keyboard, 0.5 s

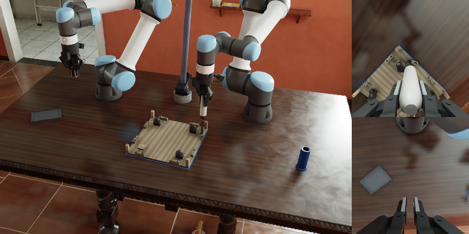R -479 800 1563, -1 100 0, 94 0 -34, 11. L 128 861 1407, 0 100 1, 43 1 -90, 29. Camera 1075, 0 56 83, 100 -1 0

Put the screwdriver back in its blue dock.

L> x10
